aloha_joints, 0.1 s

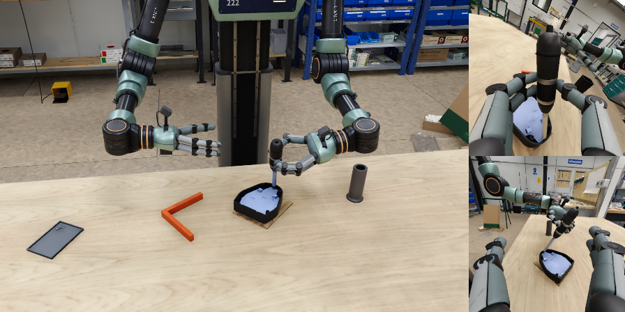R joints 4 23 77 109 -94 -14, 434 -170 212, 2 100 -7, 99 -1 11, 126, tips 0 -75 145, 12 74 147, -12 73 147. L joints 13 -2 69 78 -86 18, 495 -13 175, 4 -98 -17, -91 -11 41, 24, tips 0 21 145, 12 -21 145, -12 -20 146. Torso joints 802. Base. Camera 1352 -246 720, -84 12 -52, 14 99 0
[0.235, -0.043, 1.208, 1.367, -1.494, 0.307, 0.19, 0.000, 0.021, 0.145, 0.012, -0.021, 0.145, -0.012, -0.020, 0.146, 0.071, 0.405, 1.343, 1.903, -1.633, -0.252, 1.00, 0.000, -0.075, 0.145, 0.012, 0.074, 0.147, -0.012, 0.073, 0.147, 0.802, 0.000, 0.000, 0.000]

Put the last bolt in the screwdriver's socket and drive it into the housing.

[0.232, -0.044, 1.235, 1.364, -1.499, 0.332, 0.08, 0.000, -0.007, 0.133, 0.012, 0.000, 0.138, -0.012, 0.003, 0.136, 0.097, 0.441, 1.341, 1.804, -1.647, -0.445, 0.94, 0.000, -0.066, 0.145, 0.012, 0.065, 0.147, -0.012, 0.065, 0.147, 0.802, 0.000, 0.000, 0.000]
